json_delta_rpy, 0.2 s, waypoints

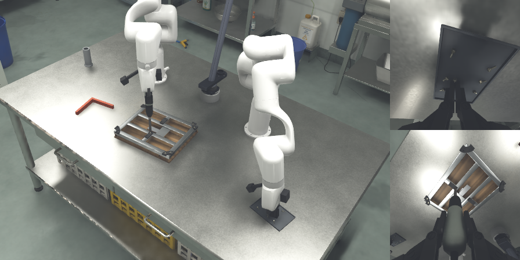R 439 0 1008, 1 1 -100, -67 -75 -1, 31. L 442 642 790, -2 21 -98, -100 -9 0, 2. Camera 1370 960 1989, -60 -46 -66, -63 78 3

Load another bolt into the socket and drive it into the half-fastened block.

{"right": {"position": {"x": -1.3, "y": 0.5, "z": 4.0}, "grip": 0.00}, "left": {"position": {"x": -0.5, "y": -1.3, "z": 3.0}, "rotation": {"roll": 0.0, "pitch": 0.2, "yaw": 0.0}, "grip": 0.00}}
